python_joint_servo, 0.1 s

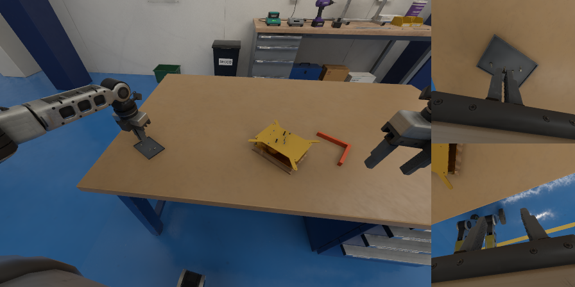R joints 87 64 -78 107 92 -100 43, 420 -300 212, 0 0 -100, 0 -100 0, 60. L joints 64 59 -70 74 77 -78 8, 507 414 61, 9 -1 -100, -10 -99 0, 6. Torso joints 381. Base. Head 14 45. Camera 119 19 496, 69 17 -71, 24 -97 0
right.servo_j([1.523, 1.112, -1.357, 1.866, 1.601, -1.738, 0.755])
right.gripper.move(0.060)
left.servo_j([1.116, 1.022, -1.230, 1.296, 1.348, -1.369, 0.146])
left.gripper.move(0.006)
torso.move(0.381)
base.move(0.000, 0.000, 0.000)
head.move(0.239, 0.786)

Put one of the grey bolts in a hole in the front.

left.servo_j([1.114, 1.024, -1.229, 1.306, 1.350, -1.365, 0.132])
left.gripper.move(0.000)
